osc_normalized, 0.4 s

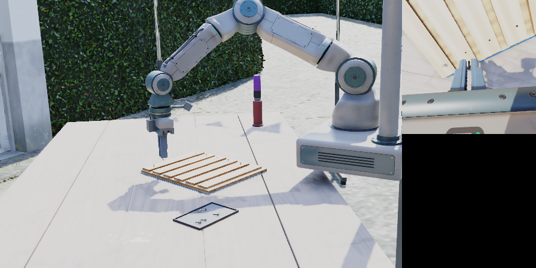R 568 327 74, 0 0 -100, -79 61 0, 6. Base. Camera -453 1705 574, 52 -82 -25, -85 -53 -4

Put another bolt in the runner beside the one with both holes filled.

[0.026, -0.023, -0.068, 0.011, -0.008, 0.018, 1.00, 0.000, 0.000, 0.000]
